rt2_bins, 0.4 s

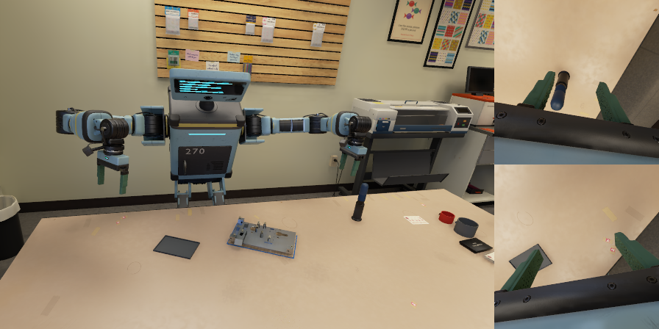R 453 -382 232, 12 -12 -98, -71 -70 0, 110. L 460 584 258, 1 -5 -100, -99 -13 0, 64. Base. Camera 1467 -184 731, -89 27 -38, 26 96 7

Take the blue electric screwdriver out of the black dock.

0 128 128 128 128 128 128 0 132 191 116 137 130 136 107 128 128 128
